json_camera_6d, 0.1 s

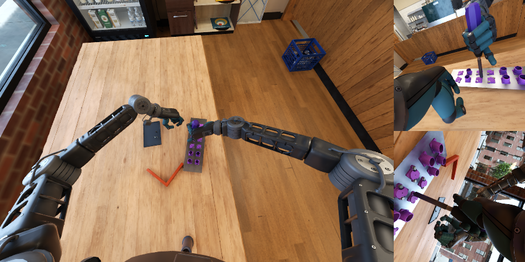R -43 -34 637, -67 -50 54, -71 65 -27, 0, tips 66 95 79, 21 30 72, 5 27 64, -12 29 63. L -113 -21 715, 11 61 78, -90 39 -18, 3, tips 17 -33 107, 18 -60 108, 7 -43 74, -10 -40 66. Base. Head 7 66. Camera 705, 0 -41 -91
{"right": {"position": [-0.043, -0.034, 0.637], "rotation": [0.220, 0.568, 0.793, -0.705, 0.655, -0.273], "gripper": 0.000, "thumb": [0.066, 0.095, 0.079], "index": [0.021, 0.030, 0.072], "middle": [0.005, 0.027, 0.064], "ring": [-0.012, 0.029, 0.063]}, "left": {"position": [-0.113, -0.021, 0.715], "rotation": [0.411, 0.689, -0.597, -0.905, 0.388, -0.175], "gripper": 0.003, "thumb": [0.017, -0.033, 0.107], "index": [0.018, -0.060, 0.108], "middle": [0.007, -0.043, 0.074], "ring": [-0.010, -0.040, 0.066]}, "base": [0.000, 0.000, 0.000], "head": [0.122, 1.144]}

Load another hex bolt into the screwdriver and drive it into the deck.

{"right": {"position": [-0.042, -0.035, 0.638], "rotation": [0.224, 0.570, 0.790, -0.705, 0.655, -0.273], "gripper": 0.000, "thumb": [0.064, 0.096, 0.079], "index": [0.021, 0.030, 0.067], "middle": [0.005, 0.030, 0.060], "ring": [-0.012, 0.032, 0.059]}, "left": {"position": [-0.113, -0.021, 0.715], "rotation": [0.411, 0.689, -0.596, -0.905, 0.388, -0.175], "gripper": 0.003, "thumb": [0.017, -0.033, 0.107], "index": [0.018, -0.060, 0.108], "middle": [0.007, -0.043, 0.073], "ring": [-0.010, -0.040, 0.066]}, "base": [0.000, 0.000, 0.000], "head": [0.122, 1.144]}
